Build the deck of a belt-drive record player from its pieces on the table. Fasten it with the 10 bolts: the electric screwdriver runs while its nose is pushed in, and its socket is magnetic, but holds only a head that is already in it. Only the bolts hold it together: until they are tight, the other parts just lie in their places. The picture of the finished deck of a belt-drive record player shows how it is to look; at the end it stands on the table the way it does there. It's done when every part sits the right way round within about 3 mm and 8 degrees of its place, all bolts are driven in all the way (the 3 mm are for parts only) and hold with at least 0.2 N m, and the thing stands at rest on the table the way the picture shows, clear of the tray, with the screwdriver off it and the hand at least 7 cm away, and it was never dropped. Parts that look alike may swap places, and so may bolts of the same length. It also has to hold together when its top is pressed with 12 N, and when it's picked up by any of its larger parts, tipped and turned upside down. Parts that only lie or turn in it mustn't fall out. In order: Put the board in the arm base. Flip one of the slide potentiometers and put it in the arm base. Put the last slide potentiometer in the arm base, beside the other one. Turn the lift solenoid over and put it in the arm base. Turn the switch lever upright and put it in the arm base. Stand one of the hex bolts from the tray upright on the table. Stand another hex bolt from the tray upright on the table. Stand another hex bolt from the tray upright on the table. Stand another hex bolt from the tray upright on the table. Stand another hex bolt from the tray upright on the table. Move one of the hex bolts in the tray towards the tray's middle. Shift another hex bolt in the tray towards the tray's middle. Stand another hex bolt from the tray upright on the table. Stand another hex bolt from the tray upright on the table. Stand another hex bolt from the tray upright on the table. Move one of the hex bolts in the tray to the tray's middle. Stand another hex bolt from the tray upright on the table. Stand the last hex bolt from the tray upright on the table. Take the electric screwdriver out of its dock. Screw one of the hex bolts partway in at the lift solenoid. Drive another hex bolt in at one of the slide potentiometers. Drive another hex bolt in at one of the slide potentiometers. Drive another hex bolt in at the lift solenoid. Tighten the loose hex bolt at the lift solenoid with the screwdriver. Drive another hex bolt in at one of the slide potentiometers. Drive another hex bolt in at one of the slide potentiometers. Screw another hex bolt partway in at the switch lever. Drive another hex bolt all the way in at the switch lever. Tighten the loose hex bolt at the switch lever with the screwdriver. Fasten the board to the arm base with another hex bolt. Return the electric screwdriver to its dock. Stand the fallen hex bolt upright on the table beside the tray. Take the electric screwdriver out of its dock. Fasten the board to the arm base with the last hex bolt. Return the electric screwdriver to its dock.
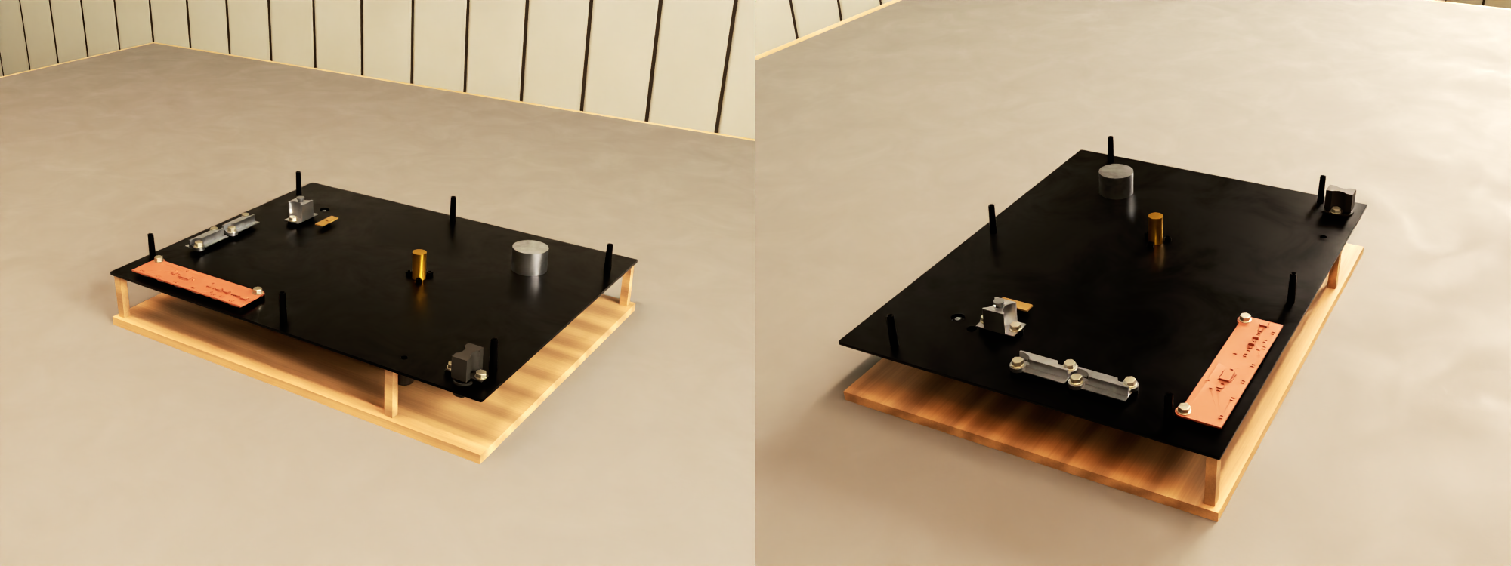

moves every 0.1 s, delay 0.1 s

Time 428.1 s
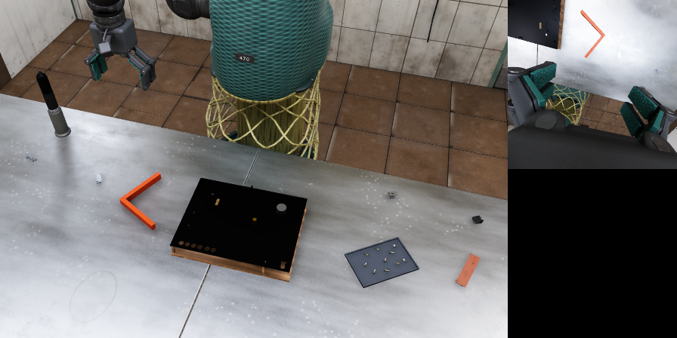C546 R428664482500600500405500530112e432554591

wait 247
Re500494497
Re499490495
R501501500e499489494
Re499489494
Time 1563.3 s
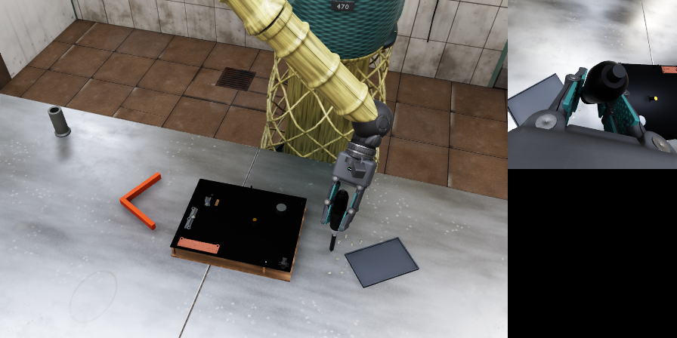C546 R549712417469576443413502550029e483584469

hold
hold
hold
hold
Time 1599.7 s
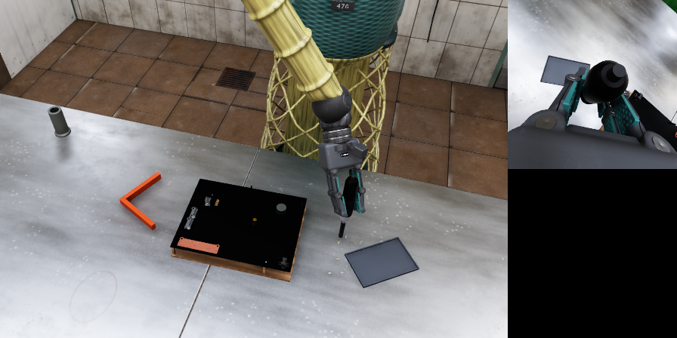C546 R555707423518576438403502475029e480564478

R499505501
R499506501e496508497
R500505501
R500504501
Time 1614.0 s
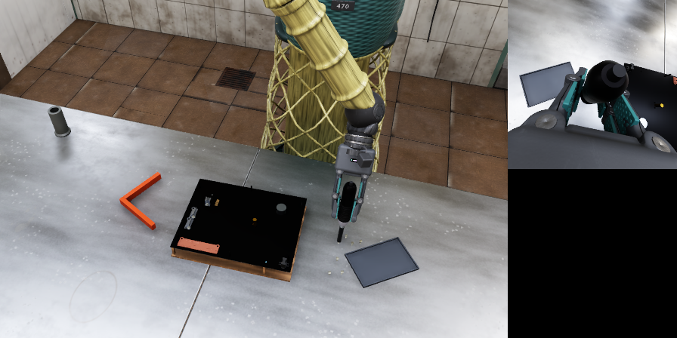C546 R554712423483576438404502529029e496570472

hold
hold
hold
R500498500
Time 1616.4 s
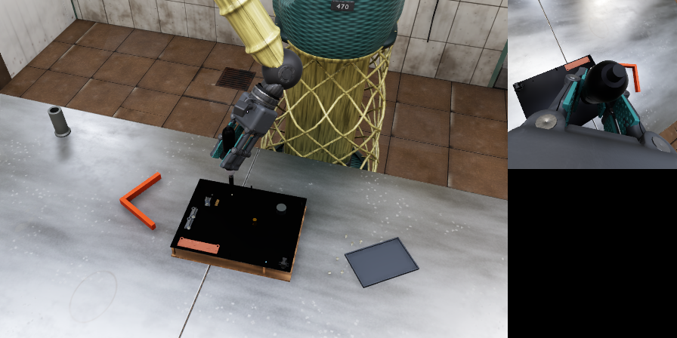C546 R485692446446576464447502584029e454550499

R470510511500510500500
R480512507500507501500
R488512504500504501500
R495509502
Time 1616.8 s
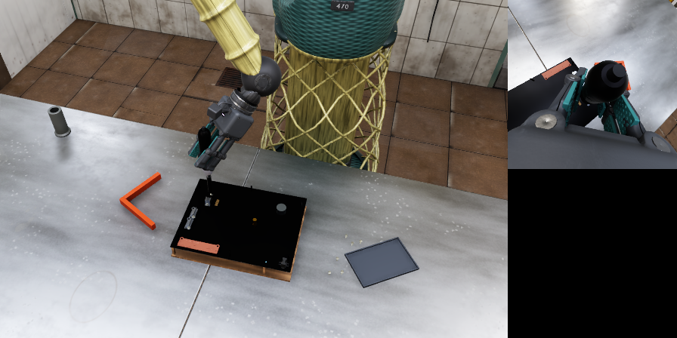C546 R473697450442576471458502591029e447553502

R499503501500501500500
hold
hold
hold
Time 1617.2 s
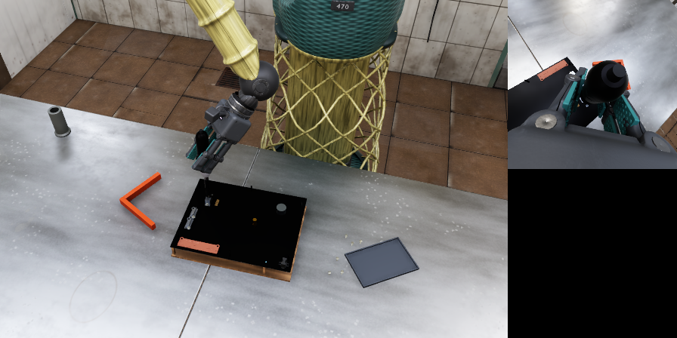C546 R472698451441576472459502591029e447555501

hold
hold
hold
hold
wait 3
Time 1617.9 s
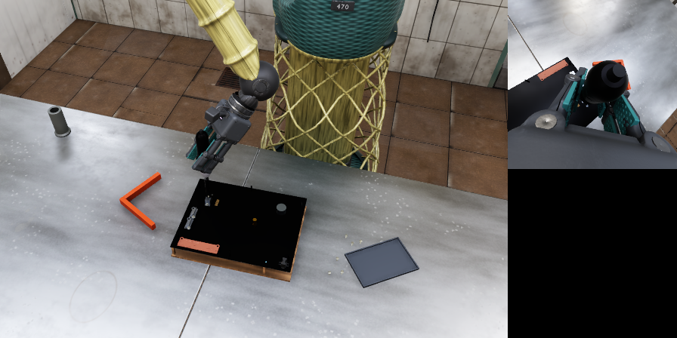C546 R472698451441576472459502591029e447555501

hold
hold
hold
hold
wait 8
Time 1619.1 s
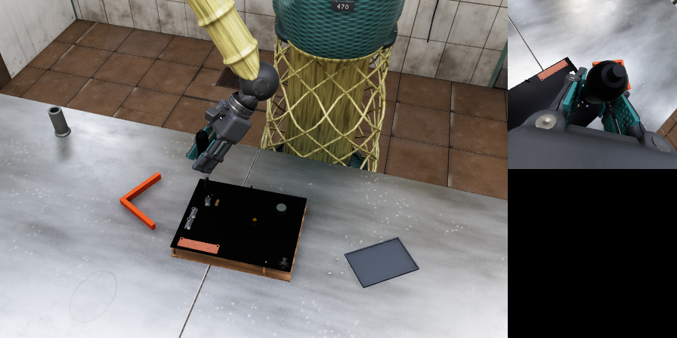C546 R472698451441576472459502591029e447555501

hold
hold
hold
hold
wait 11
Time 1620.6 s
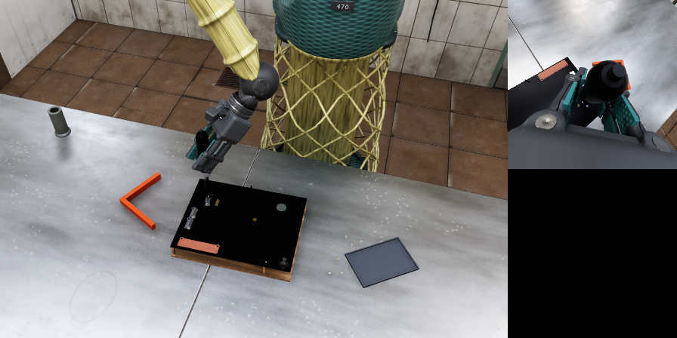C546 R472698451441576472459502591029e447555501

hold
hold
hold
hold
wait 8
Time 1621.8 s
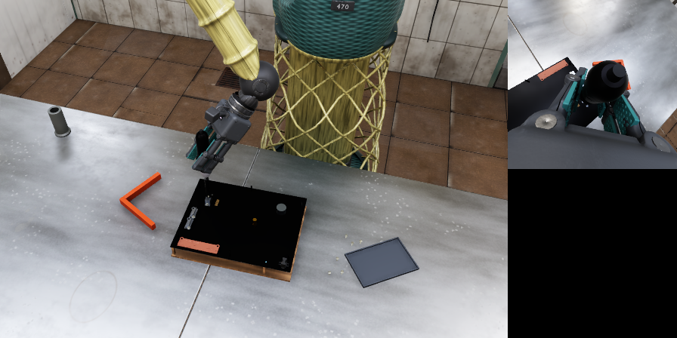C546 R472698451441576472459502591029e447555501

hold
hold
hold
hold
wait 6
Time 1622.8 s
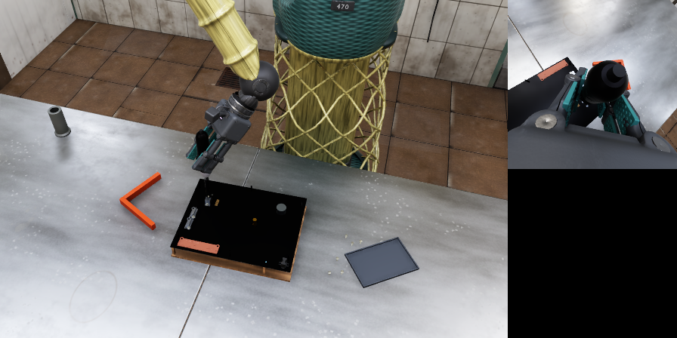C546 R472698451441576472459502591029e447555501

hold
hold
hold
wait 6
R501501501
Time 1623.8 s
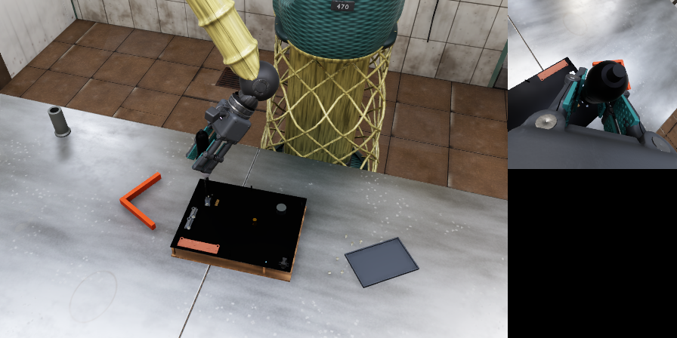C546 R472698451441576472459502591029e447555501

R502503502
R503504501
R502503501
R501502501
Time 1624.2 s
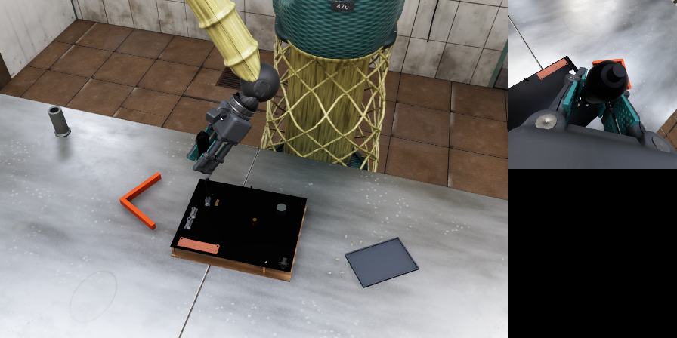C546 R473700451441576472459502591029e447556500

R501502501
R501502500
R501501499
R501500499
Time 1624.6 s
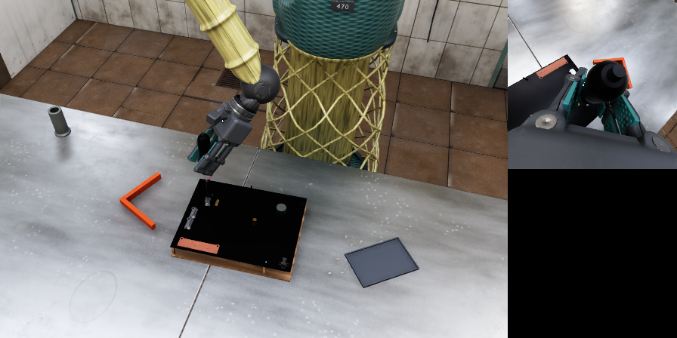C546 R473701451441576472459502591029e448557499

R501500500
hold
R500501501
R500502500
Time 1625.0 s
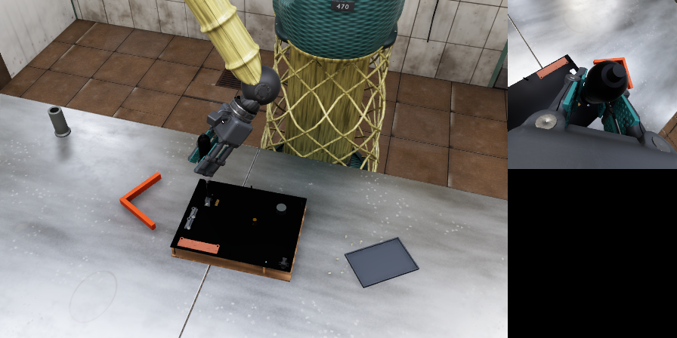C546 R473701451441576472459502591029e448557498

R500499500
hold
hold
hold
